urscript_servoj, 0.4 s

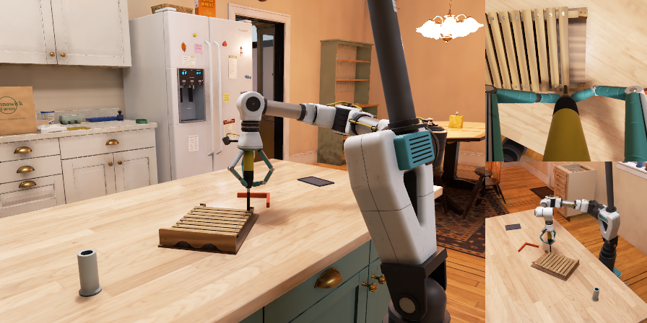R joints 110 36 -84 92 -82 97 -33, 587 -78 97, -3 6 -100, -1 -100 -6, 19, tips 0 -17 166, 15 8 166, -13 7 166. Torso joints 168. Base. Camera -248 780 446, 70 -69 -20, -71 -71 -1
servoj([1.9146, 0.6310, -1.4581, 1.6006, -1.4396, 1.6963, -0.5740])
rq_move(227)
set_thumb([0.000, -0.017, 0.166])
set_index([0.015, 0.008, 0.166])
set_middle([-0.013, 0.007, 0.166])
set_torso([0.168])
set_base([0.000, 0.000, 0.0000])

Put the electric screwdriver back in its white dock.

servoj([1.8614, 0.6791, -1.4202, 1.5407, -1.3611, 1.6727, -0.6701])
rq_move(249)
set_thumb([0.000, 0.005, 0.150])
set_index([-0.012, -0.006, 0.145])
set_middle([0.006, -0.011, 0.149])
